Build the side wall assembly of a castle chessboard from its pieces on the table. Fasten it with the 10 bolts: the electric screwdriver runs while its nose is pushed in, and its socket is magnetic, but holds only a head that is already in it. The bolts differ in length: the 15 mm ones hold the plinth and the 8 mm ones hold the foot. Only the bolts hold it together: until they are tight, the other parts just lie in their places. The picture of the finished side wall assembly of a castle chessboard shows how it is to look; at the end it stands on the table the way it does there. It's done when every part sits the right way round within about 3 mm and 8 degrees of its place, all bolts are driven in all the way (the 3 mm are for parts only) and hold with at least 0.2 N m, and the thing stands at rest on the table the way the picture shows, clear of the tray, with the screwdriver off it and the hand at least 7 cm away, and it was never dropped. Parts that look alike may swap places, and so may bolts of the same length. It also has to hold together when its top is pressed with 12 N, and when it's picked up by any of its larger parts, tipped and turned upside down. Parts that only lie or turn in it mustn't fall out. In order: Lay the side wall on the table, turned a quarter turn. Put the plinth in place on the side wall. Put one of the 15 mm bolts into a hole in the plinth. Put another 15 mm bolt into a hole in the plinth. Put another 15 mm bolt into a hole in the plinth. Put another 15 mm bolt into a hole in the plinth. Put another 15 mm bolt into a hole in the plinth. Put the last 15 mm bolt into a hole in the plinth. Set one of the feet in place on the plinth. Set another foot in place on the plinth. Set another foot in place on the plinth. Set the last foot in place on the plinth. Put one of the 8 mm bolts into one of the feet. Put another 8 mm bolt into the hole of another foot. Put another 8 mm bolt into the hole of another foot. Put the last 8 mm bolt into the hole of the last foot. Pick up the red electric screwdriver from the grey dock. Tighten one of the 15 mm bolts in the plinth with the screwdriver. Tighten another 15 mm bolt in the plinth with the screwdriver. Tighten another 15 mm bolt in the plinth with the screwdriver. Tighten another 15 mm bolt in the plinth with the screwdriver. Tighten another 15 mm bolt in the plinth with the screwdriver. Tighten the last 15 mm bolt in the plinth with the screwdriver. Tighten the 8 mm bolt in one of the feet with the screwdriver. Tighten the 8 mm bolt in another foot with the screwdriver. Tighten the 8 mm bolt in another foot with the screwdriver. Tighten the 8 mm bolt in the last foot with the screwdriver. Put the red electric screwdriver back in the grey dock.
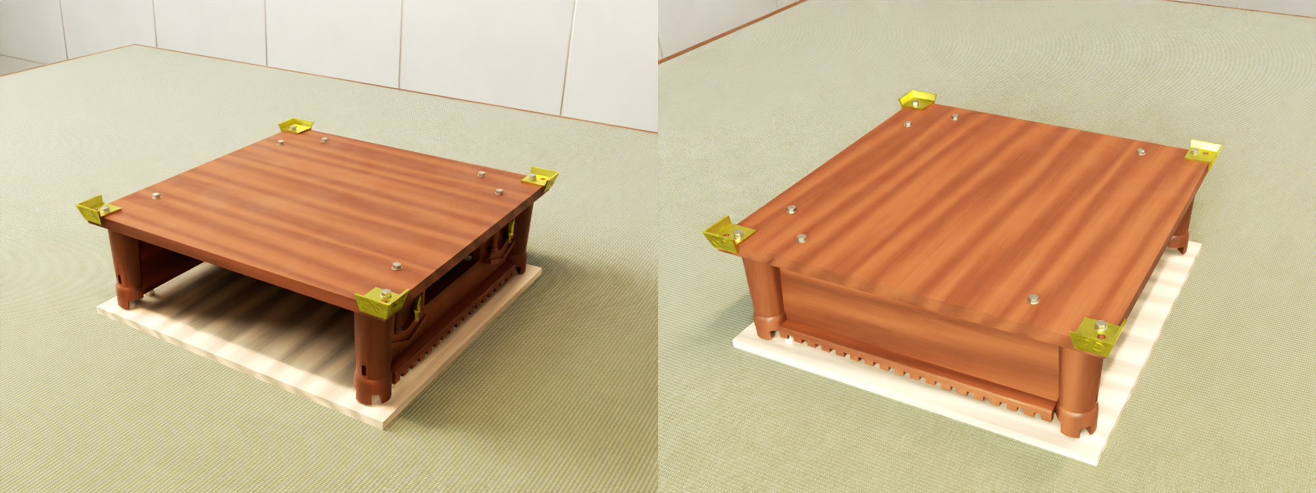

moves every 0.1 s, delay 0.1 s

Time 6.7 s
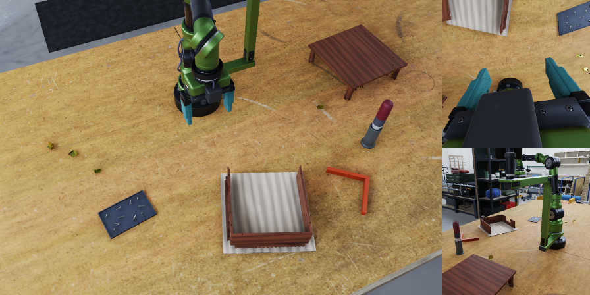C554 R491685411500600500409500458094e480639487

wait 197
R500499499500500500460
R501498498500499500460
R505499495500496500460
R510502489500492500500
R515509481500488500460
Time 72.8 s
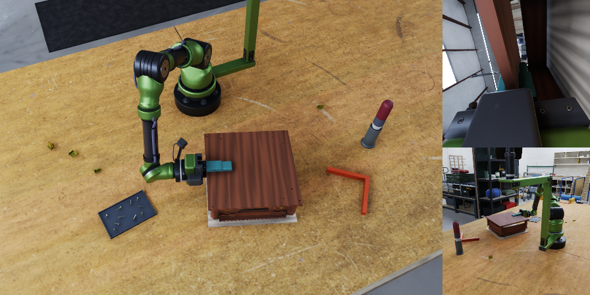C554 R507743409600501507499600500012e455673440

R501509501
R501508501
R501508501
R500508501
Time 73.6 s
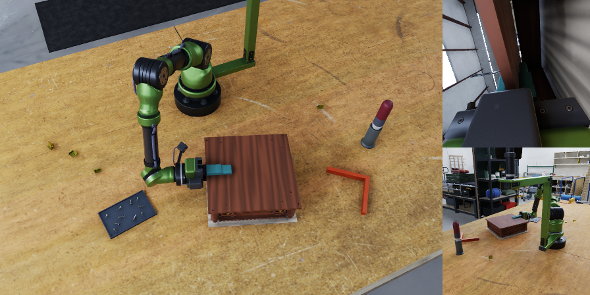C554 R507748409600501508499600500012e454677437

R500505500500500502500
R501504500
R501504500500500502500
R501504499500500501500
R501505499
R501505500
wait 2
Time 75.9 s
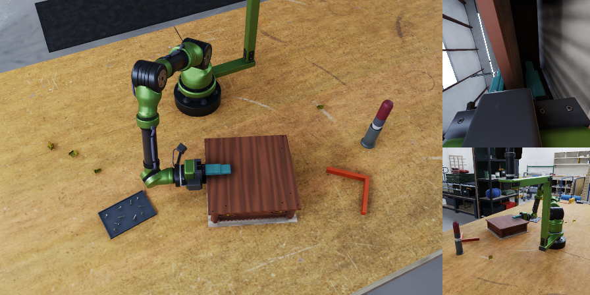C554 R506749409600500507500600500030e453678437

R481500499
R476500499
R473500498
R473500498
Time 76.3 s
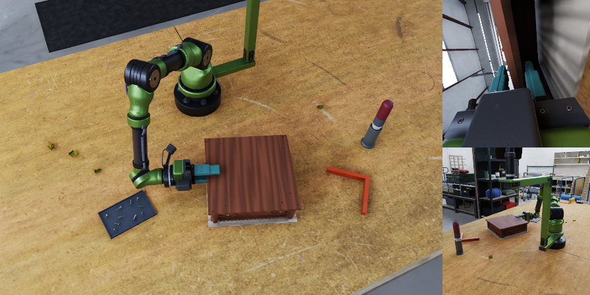C554 R497749409600500507500600500030e449680438

R474498499e491502504
R474493499500500502500e498497503
R476487498500500504500
R478478499499500506500
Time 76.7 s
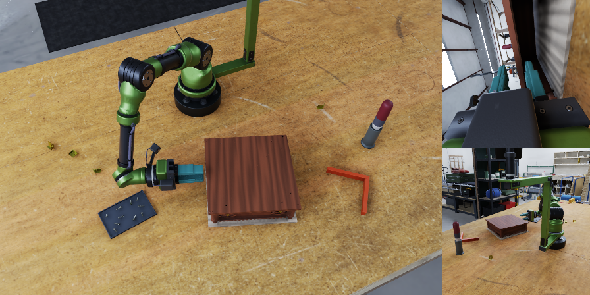C554 R486747408600502507498600500030e444680440

R478472499499500508500e508474513
R478469499500500509500e514473512
R480471500500500509500
R484476500500500507500
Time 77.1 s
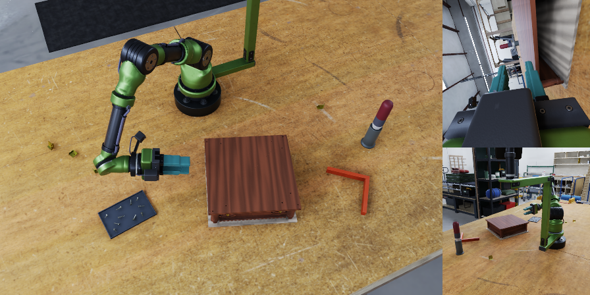C554 R476735407599515507485599499030e447670446

R488483499500499504500
R493490499500499502500
R498494499500500501500
R500498500
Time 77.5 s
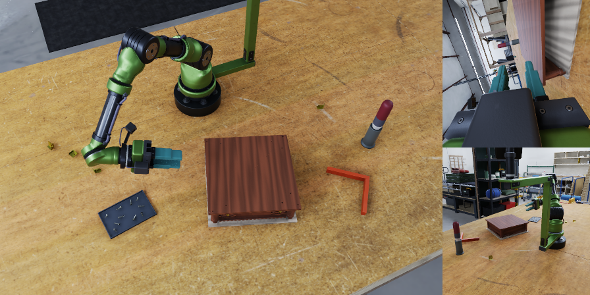C554 R472729407598521507479598499030e448665450

hold
hold
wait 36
R499500500500500501540
R498499498500500502540
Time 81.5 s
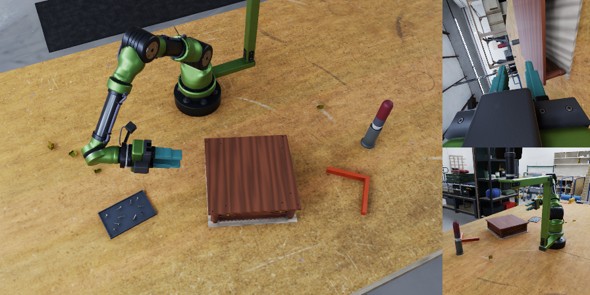C554 R472728407598521507479598499030e448664450

R496498496500501504540
R489499492501502511540
R482502489503504518540
R474507485505505525540
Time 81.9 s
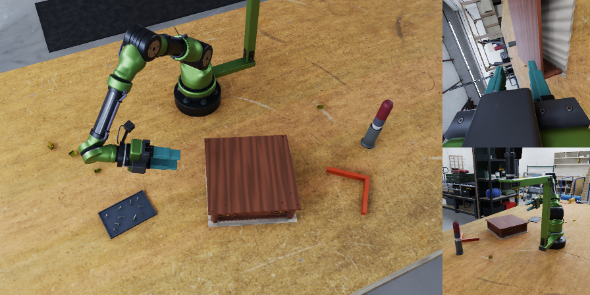C554 R469728405595529506471596500047e450663451

R468510483506506530532
R465513482506507532500e523496494
R463514481507508533500
R462515481509508534500
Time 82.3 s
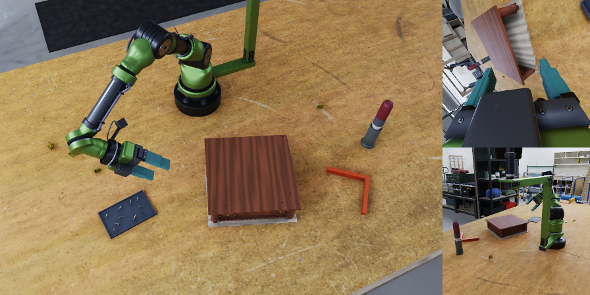C554 R456732398576565502435575510083e458660450

R461516482510507534500
R462516484511507533500
R464515485510507531500
R469515487509505525500
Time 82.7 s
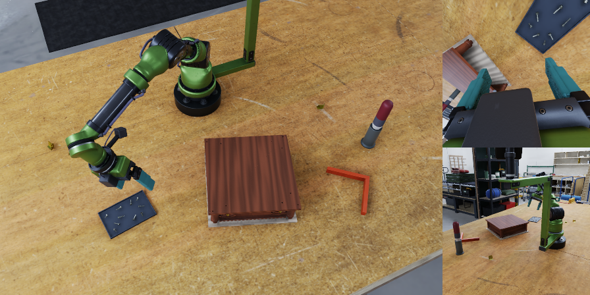C554 R440738390535593507409532527094e467664444

R476513491507504519500
R486510495505503512500
R494507497502501506500
R497504499
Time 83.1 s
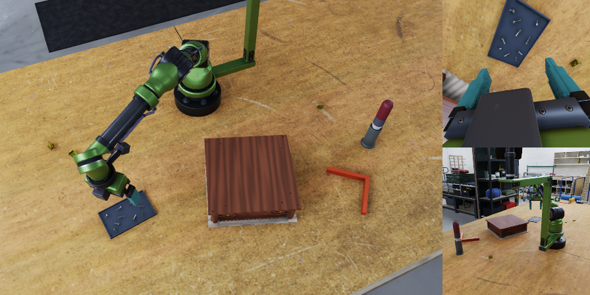C554 R430743385508598516406502534094e470671437

hold
hold
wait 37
R501500500500500500460
R501499500500498500460
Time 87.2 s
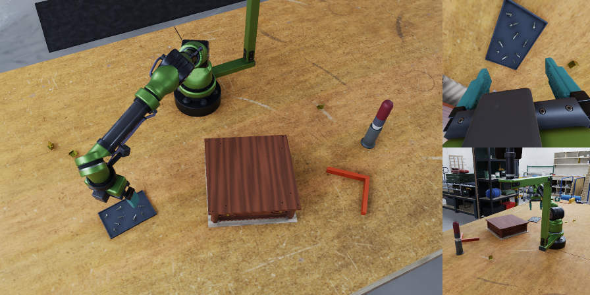C554 R429744385506598516406500534094e471672437

R501499500501495500460
R501501501501489500500
R502503503501483500500
R503504504501476500460e507497501
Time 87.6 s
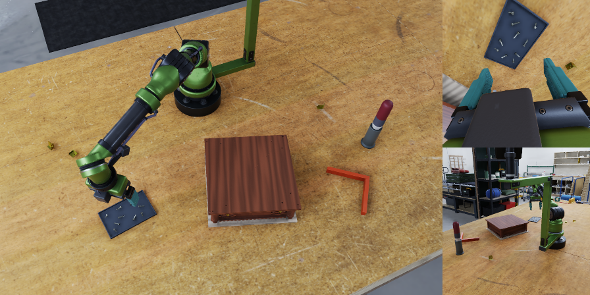C554 R429744385505598518404500526081e471671437

R504506503501471500460
R504507503502468500473
R504508504502467500500
R504509504502466501500
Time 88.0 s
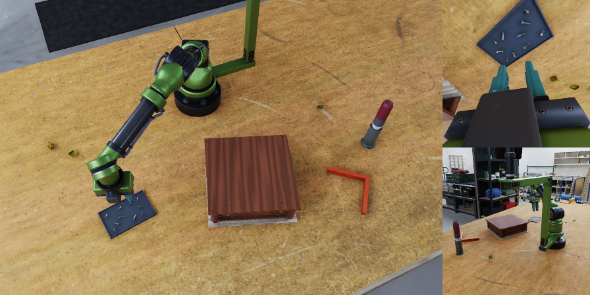C554 R431747387497598520401500485025e474670438

R504509504501466501500
R504510503501467501500
R504510502501467501500
R505511502502466501500
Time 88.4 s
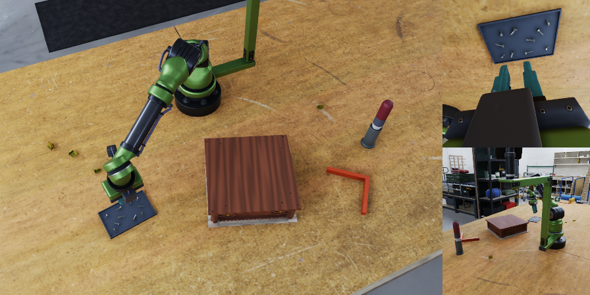C554 R432751388486597518421500439025e476666441

R505511503501466502500
R505512503501467502500
R505511502501467501500
R505511501500468501500
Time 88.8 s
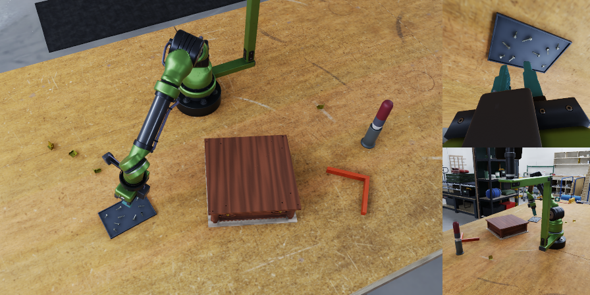C554 R435756390476597510462500408025e477662445

R504511501500471502500
R503509502500476502500
R503508501500483501500
R502505500500490500500
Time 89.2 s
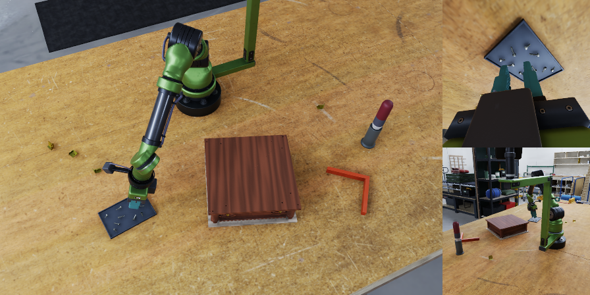C554 R436761390472596499504500400025e477659448

R501503501500495500500
hold
hold
hold
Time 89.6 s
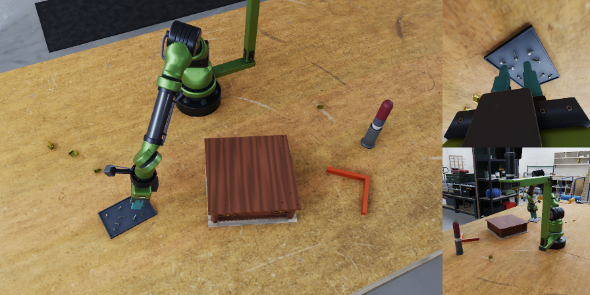C554 R437762390472596496514500401025e476658448

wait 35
R500500500500500500486
R500501499
R499503499
R497505499
R496507499500501500500
R497507500e502505495
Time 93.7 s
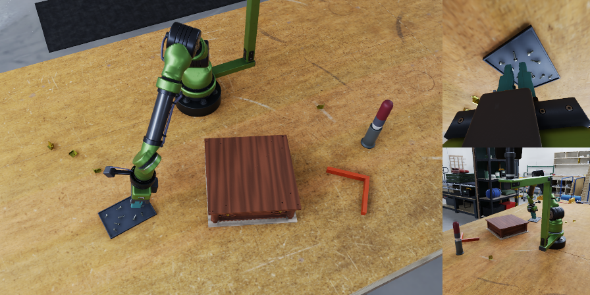C554 R436763390472596496514500401011e476659447

R498506500
R499504500
R499503500
R500504500
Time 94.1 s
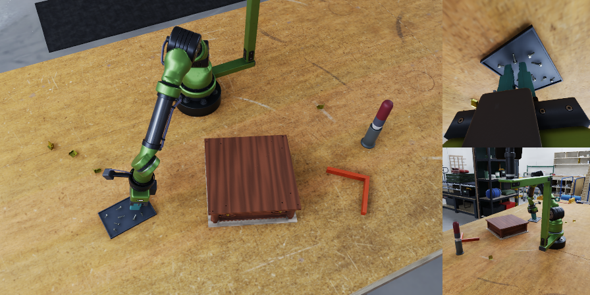C554 R435766390472596497514500401011e476660446

R500504500
R500504500
R500504500
R500503500
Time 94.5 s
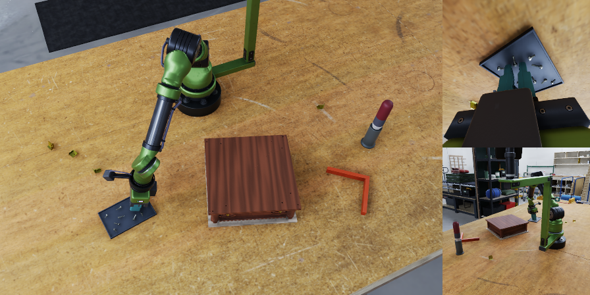C554 R435768390472596496514500401011e476661445

R499502500
hold
R499503500
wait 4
R500502500
R500501500500500500489
hold
hold
hold
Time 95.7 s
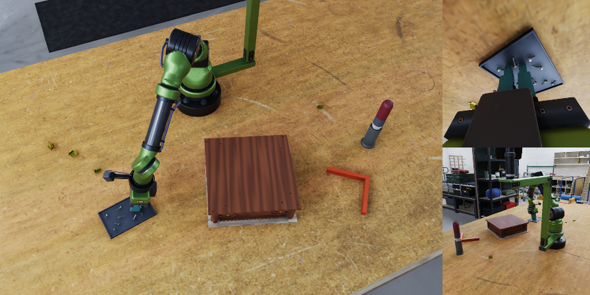C554 R435768390473596496513500401011e476661445

hold
hold
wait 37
R500500500
R500498500
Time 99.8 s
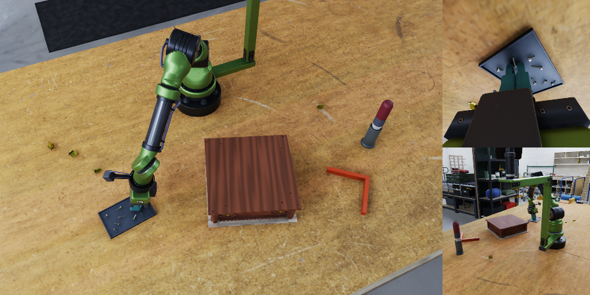C554 R435768390473596496513500401006e476661445

R501494500
R502487500
R506481501
R514476502500499500500
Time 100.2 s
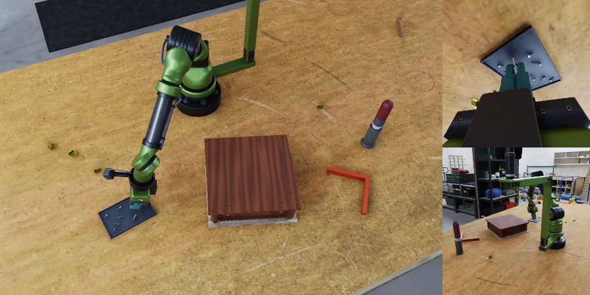C554 R436764390473596496514500401006e476660446

R525474502500498501500
R536474503500498501500
R543476504500497501500
R546478503500497502500
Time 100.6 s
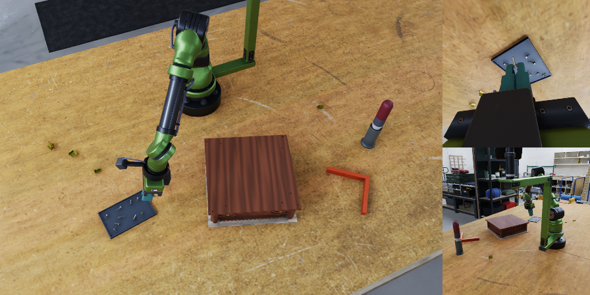C554 R448753391472596495516500401006e481654454

R548481502500497503500
R549483503500497505500
R549486504499496506500
R550488504498496508500
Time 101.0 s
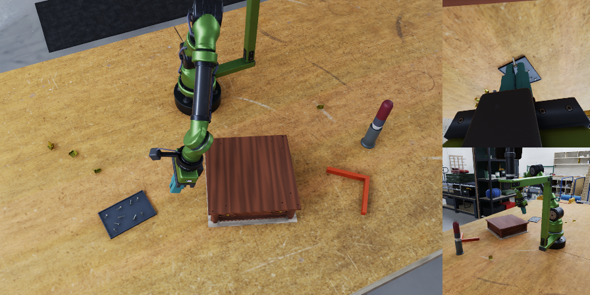C554 R469745393466594493521500402006e490649462

R550490503498497510500
R549490502497497511500
R547490503497497513500
R547491503496496516500e536511507
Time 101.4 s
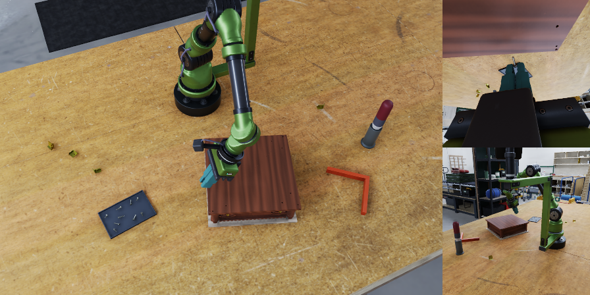C554 R491740394453587486526499404006e500649466

R548492503495496518500
R548491503493496520500
R548491503492497523500
R548492503492497526500
